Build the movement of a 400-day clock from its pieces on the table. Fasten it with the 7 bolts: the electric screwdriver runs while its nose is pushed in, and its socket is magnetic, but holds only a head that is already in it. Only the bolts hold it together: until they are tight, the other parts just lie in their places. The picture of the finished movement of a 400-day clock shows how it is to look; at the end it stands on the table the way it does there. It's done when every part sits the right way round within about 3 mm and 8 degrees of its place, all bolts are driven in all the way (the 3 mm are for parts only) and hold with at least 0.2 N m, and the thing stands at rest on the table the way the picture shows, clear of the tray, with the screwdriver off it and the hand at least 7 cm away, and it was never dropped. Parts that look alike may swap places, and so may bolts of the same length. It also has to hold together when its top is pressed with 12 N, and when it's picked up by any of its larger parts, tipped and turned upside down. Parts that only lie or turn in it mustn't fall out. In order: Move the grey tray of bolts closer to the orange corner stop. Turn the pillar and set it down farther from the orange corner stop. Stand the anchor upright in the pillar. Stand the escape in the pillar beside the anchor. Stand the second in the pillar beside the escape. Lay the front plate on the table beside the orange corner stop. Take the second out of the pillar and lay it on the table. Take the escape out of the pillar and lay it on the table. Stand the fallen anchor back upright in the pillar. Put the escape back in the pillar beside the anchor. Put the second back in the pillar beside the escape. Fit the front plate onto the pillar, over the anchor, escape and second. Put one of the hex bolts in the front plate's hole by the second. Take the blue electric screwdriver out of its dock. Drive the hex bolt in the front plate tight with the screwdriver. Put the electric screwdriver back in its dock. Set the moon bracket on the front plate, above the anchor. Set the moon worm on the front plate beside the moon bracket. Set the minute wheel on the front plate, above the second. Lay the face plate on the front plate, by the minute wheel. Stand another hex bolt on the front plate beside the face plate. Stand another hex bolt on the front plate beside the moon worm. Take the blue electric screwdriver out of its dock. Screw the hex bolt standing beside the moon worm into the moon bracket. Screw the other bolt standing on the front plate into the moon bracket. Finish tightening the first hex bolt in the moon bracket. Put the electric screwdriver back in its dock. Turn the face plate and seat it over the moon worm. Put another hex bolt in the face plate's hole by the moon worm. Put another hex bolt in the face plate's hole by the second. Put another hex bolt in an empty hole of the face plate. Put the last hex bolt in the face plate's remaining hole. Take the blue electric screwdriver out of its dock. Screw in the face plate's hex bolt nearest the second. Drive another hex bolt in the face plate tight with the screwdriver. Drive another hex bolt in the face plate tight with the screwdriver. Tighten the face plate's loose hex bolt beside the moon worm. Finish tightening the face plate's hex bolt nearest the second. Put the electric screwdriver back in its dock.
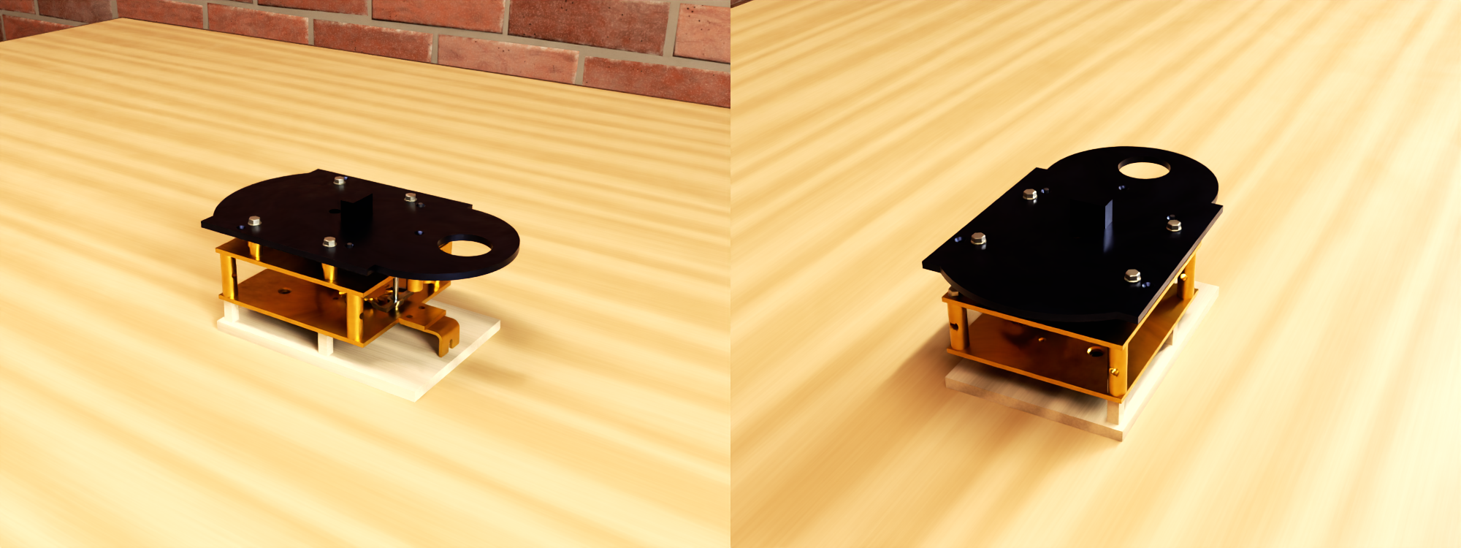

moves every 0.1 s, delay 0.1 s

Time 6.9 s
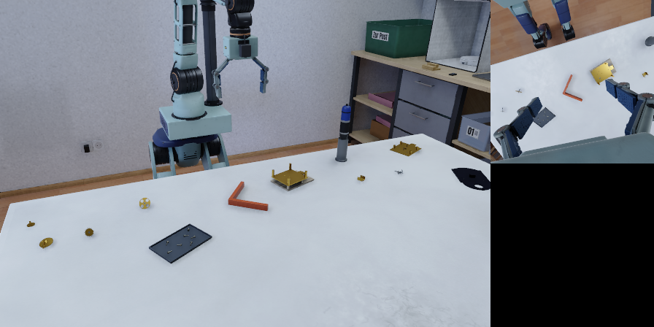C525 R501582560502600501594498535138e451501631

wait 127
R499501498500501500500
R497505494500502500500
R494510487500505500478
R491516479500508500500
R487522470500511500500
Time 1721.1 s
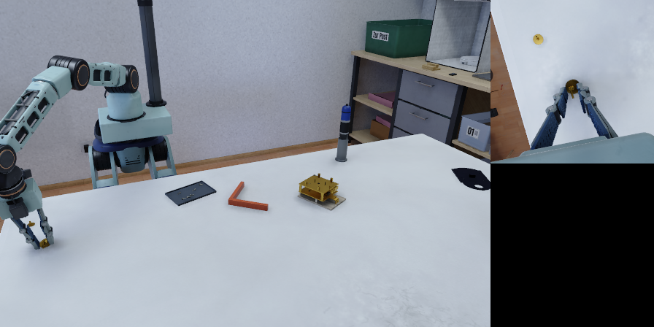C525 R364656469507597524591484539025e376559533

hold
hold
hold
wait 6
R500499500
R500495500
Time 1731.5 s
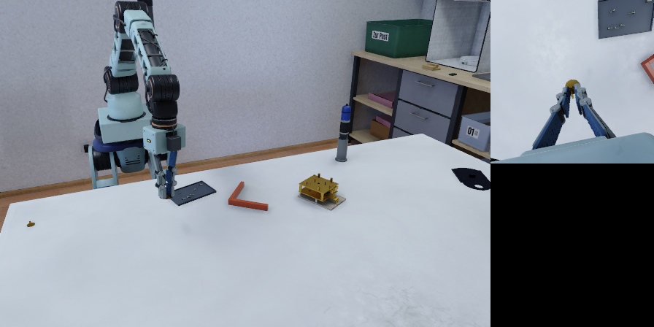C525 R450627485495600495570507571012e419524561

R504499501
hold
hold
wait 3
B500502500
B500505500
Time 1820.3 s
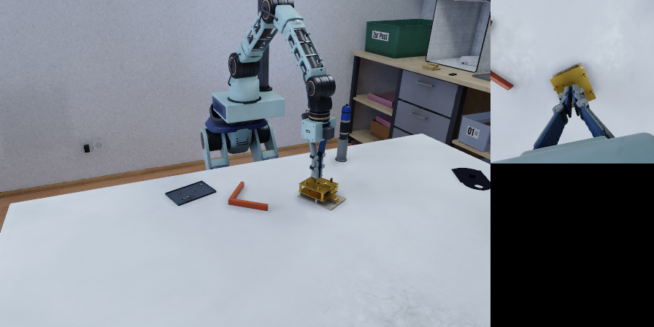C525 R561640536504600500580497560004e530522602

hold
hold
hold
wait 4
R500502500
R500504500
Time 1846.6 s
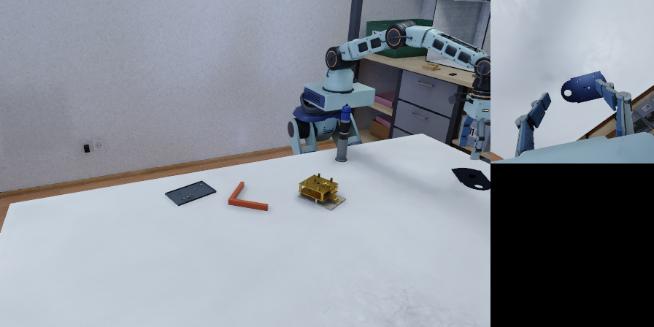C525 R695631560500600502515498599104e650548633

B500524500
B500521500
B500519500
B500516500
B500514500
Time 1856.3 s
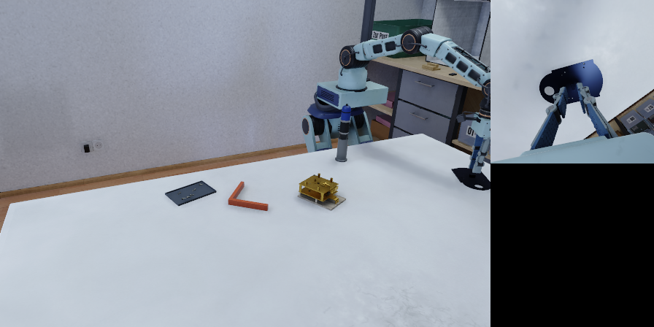C525 R708650566500600502516498599024e667554637

R500511501
R500512501
R499511500
R499508500
R500504500
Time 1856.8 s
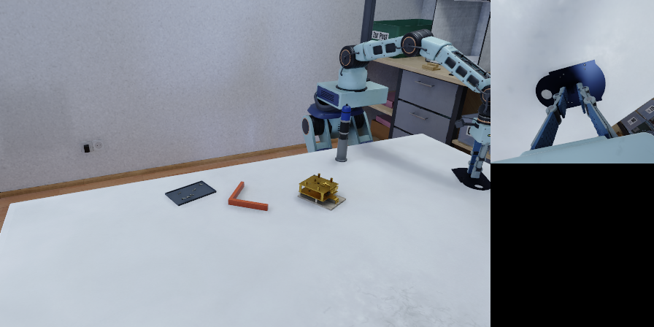C525 R708655566500600502516498599024e667556636

R500502500
hold
R500500500
hold
R500500500500500500476
hold
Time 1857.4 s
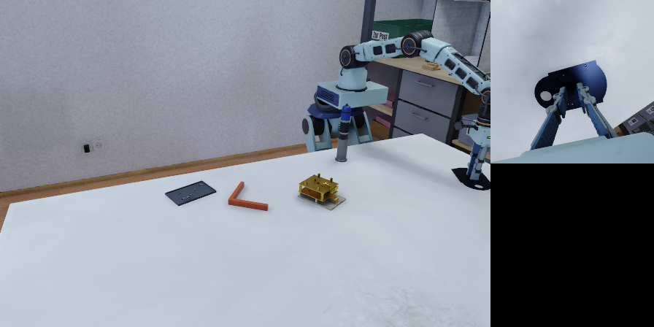C525 R707657566500600502516498599024e667557636

hold
hold
hold
hold
hold
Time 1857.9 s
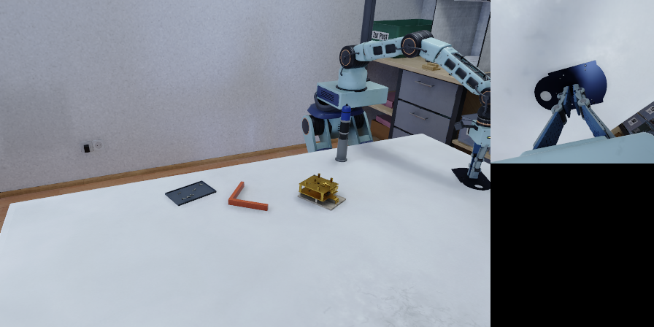C525 R707657566500600502516498599007e667557636

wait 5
R500498500
R500495500
R500490500
R501484500
R501481500
R500484500
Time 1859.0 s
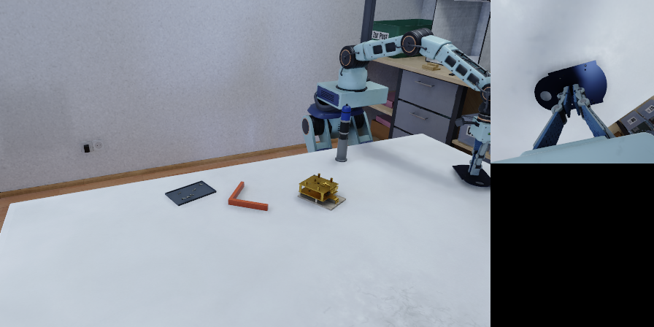C525 R708653566500600502516498599007e667555637

R500489500
R500494500
hold
hold
hold
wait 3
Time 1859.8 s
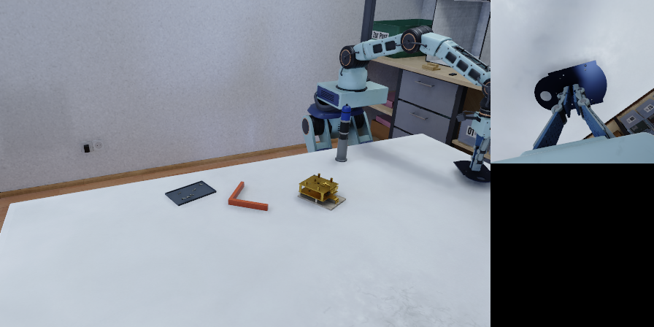C525 R708649566500600502516498599007e667553637

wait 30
R499497500500501500500
R499493501500503500500
R498487501500507500500
R498479501500513500500
R496470501500518499500
R495462502500523499500
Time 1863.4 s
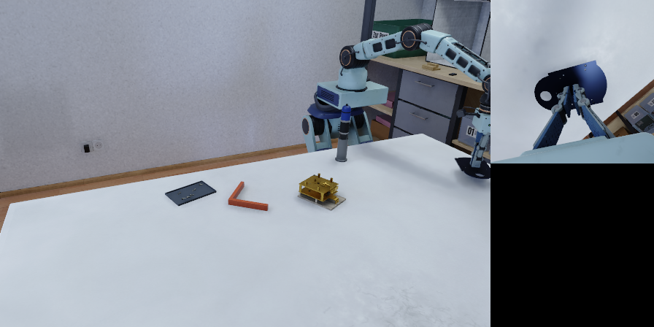C525 R707644567500600502527498596007e667550639

R494459502501525500500
R495463502501523500500
R497471502500519500500
R497479501500513500500
R499487501500507500500
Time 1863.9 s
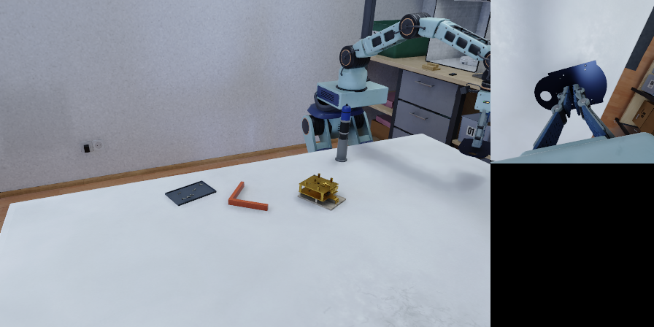C525 R705626567502600502564497577007e665540643

hold
R500497500
R500498500500500500500
hold
hold
B500499500
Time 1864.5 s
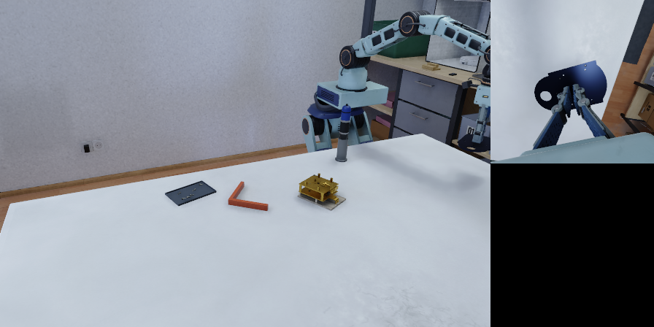C525 R705623568502600502569497572007e665539643

B500497500
B500494500
B500491500
B500489500
B500487500
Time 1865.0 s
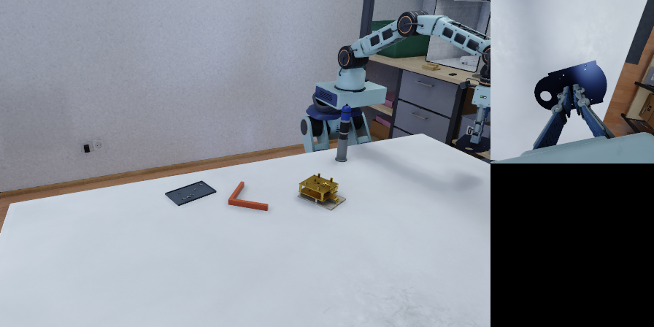C525 R703623567502600502569497572007e663539642

B500484500
B500482499
B500480499
B499478500
B499476500
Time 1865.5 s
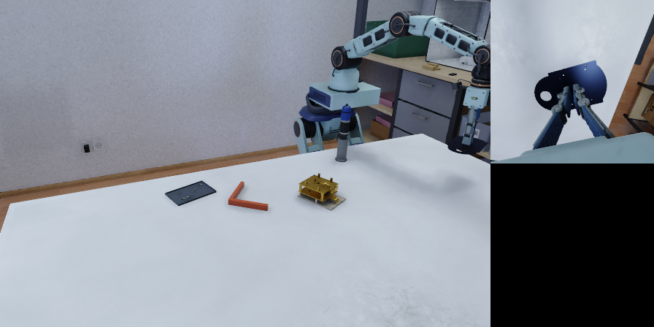C525 R693623563502600502569497572007e654539639

B500474500
B500472500
B500470499
B500468499
B500466499
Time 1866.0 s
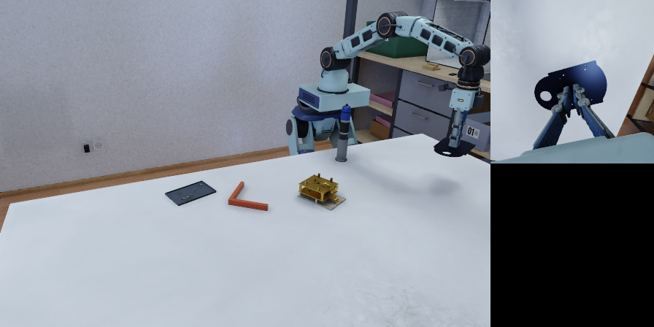C525 R680623558502600502569497572007e641539634

B499466500
B499465500
B500463500
B500462499
B499462499
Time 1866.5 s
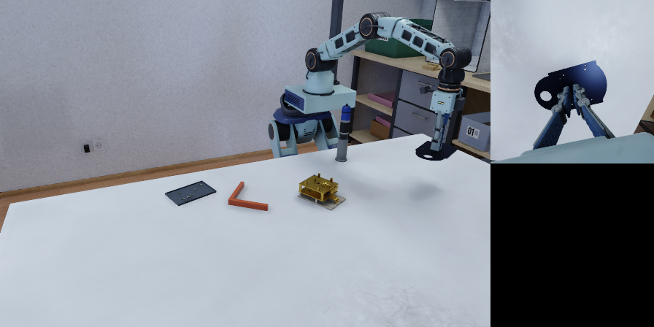C525 R662623552502600502569497572007e622539627

B499462499
B500460500
B500460500
B500461499
B499460499
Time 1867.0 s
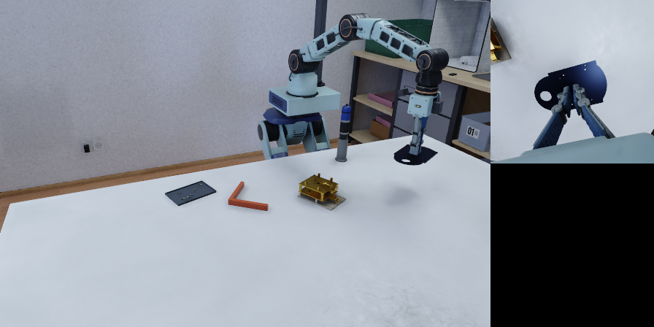C525 R640623543502600502569497572007e602539620

B499459499
B500460500
B500461500
B500462500
B499462499
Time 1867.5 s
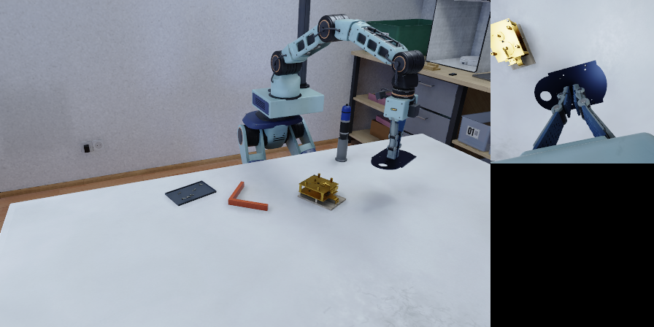C525 R619623536502600502570497572007e582539612

B499464499
B500464499
B500465500
B500467500
B499469500
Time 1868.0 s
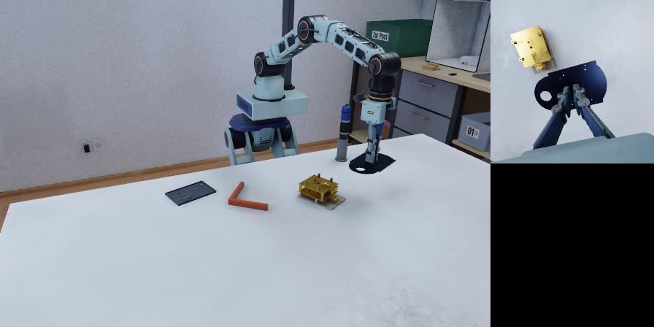C525 R602623529502600502570497572007e563539605

B500470499
B500472499
B500474500
B499476500
B500479500
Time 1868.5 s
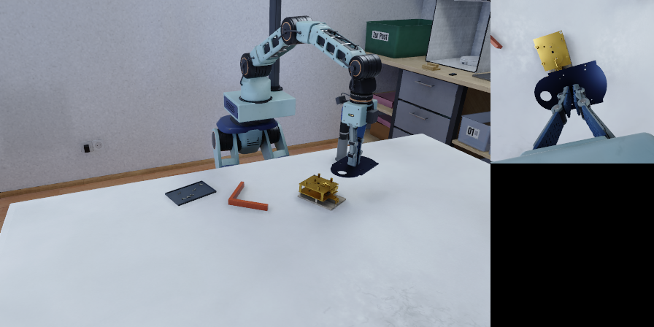C525 R587623524502600502570497572007e548539600

B500481499
B500482499
B500485500
B500488500
B500490500
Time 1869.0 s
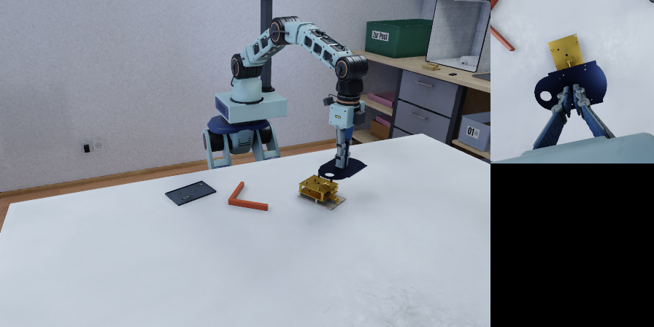C525 R576623520502600502570497571007e538539596

B500492500
B500495500
B500498500
hold
hold
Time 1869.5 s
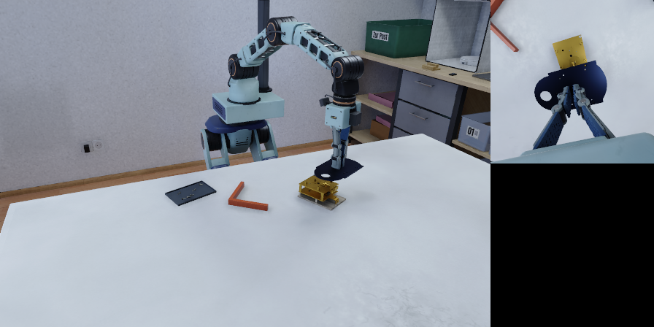C525 R574623519502600502570497571007e535539595

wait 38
R500500500
R501503500
R502508500
R503513499
R503518499500499501500
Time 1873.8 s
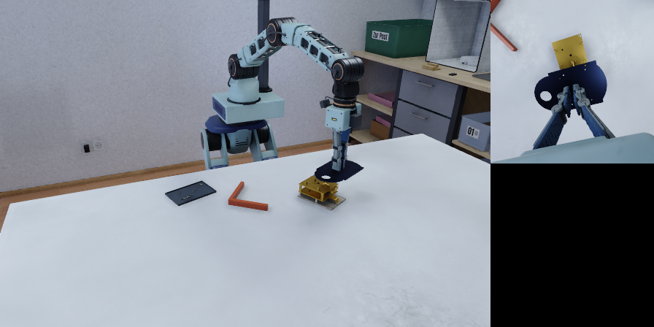C525 R574625519502600502570497571007e535540595

R504519498499499501500
R504517499
R502511500
R501505500
R500501500
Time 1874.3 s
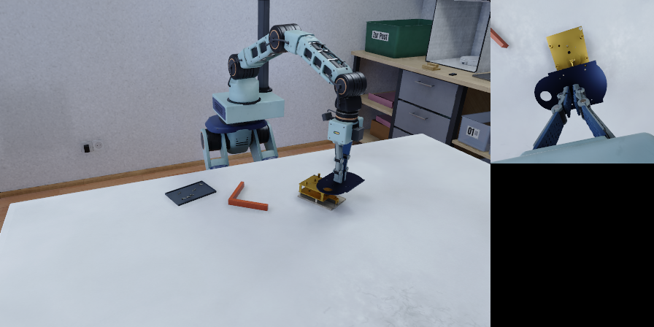C525 R576635518501600501569499572007e537545593

hold
hold
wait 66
R498498502
R495499505
R490499510
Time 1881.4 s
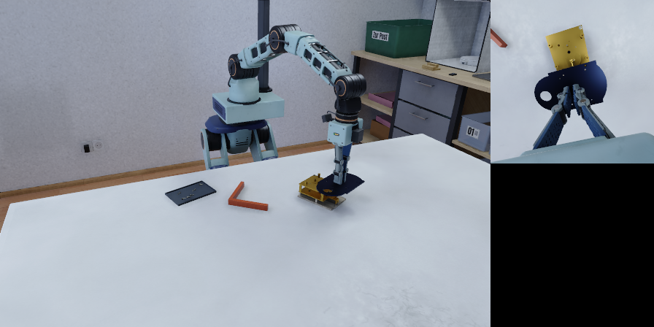C525 R576635518501600501569499572007e537545593

R485499514
R481499518
R479500520
R478501521
R478501520501500501500
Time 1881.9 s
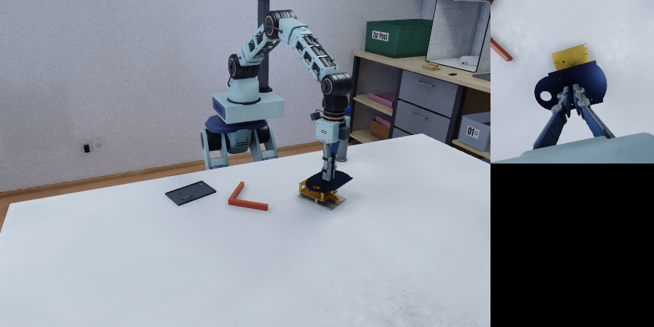C525 R567636526501600500569499572007e532532598

R482502517
R488503513
R493504508
R496504503
R498503501
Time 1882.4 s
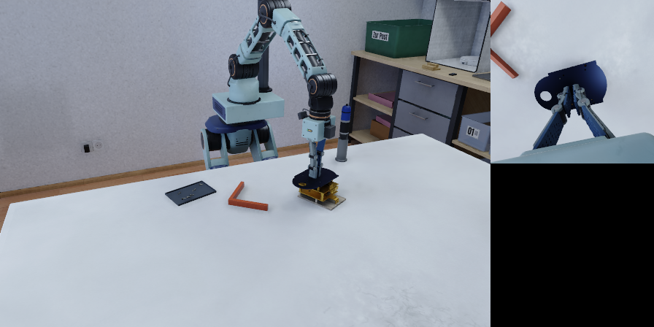C525 R559639534500600501569499572007e528525602

hold
R500499500
hold
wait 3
R500500500
R500502500
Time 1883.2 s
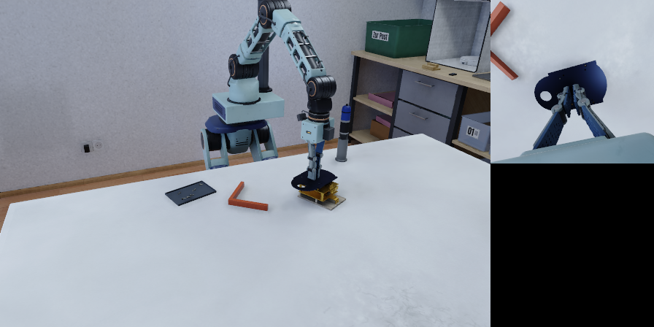C525 R559640534500600501569499572007e528526602

R500503500
R500498500
hold
hold
hold
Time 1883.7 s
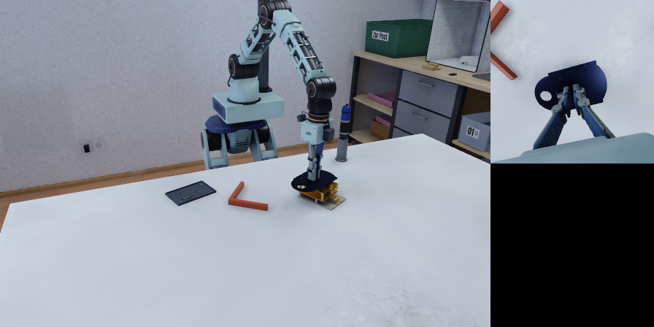C525 R559641534500600501569499572007e528526601

hold
hold
R500500500500500500514
R500500500500500500505
hold
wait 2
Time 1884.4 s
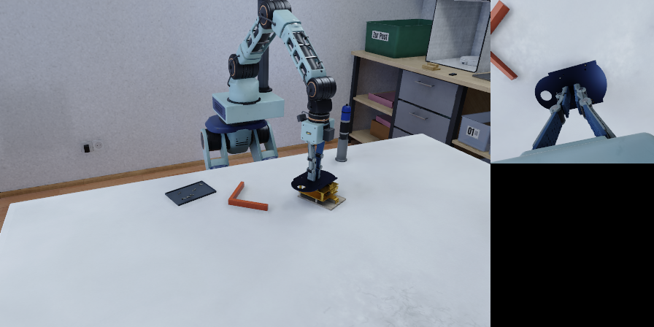C525 R559640534500600501569499572012e528526601

hold
R500500501500500500511
hold
R500500500
hold
hold
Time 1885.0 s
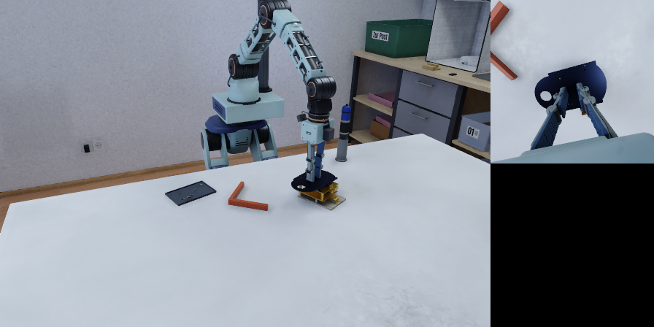C525 R559641534500600501569499572023e528526601

R500499500
R500497500
R500492500
R500487500
R500483500
